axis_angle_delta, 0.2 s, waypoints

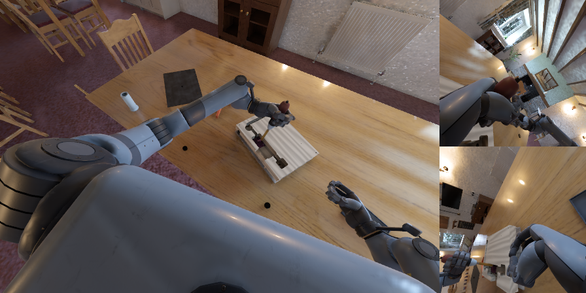R 361 -285 122, 36 93 1, 77 -29 -57, 0, tips 18 39 107, 24 50 109, 6 43 72, -13 41 64. L 485 -92 217, -76 -65 7, -63 75 17, 0, tips 39 -59 104, 24 -36 71, 6 -35 70, -12 -32 64. Base. Head 21 62. Camera 110 23 647, 44 17 -88, 36 -93 0

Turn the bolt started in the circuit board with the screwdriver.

right position: 0.0 0.0 0.0; thumb: 0.0 0.0 0.0; index: 0.0 0.0 0.0; middle: 0.0 0.0 -0.1; ring: 0.0 0.0 0.0
left position: 0.1 -0.1 -0.1; rotation: 0.68 0.74 0.00 1.1; thumb: -0.2 -0.5 -0.2; index: -0.1 -0.7 -1.5; middle: 0.2 -1.0 -1.4; ring: 0.0 -1.2 -1.1
